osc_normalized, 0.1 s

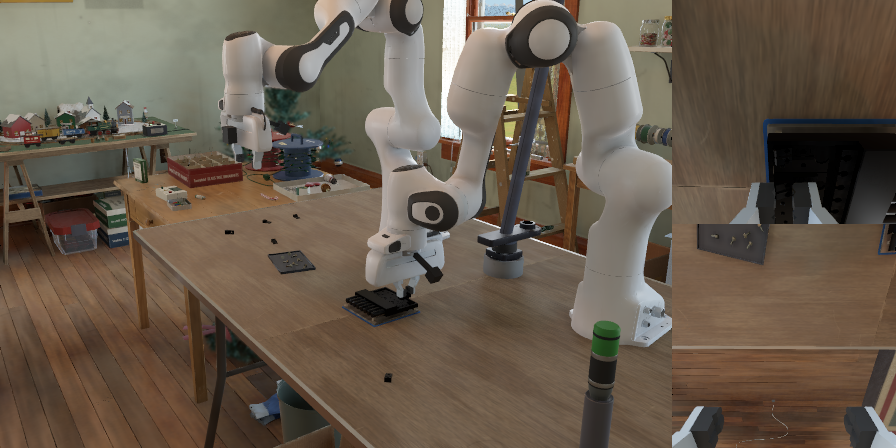R 585 -258 325, 0 0 -100, 0 100 0, 80. L 348 43 46, 0 0 -100, 100 3 0, 11. Camera 1202 1146 635, -50 -82 -30, -85 52 -2

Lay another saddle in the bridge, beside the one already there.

[0.000, 0.000, 0.000, 0.000, 0.000, 0.000, -1.00, 0.001, 0.001, -0.014, 0.000, 0.000, 0.000, 0.83]
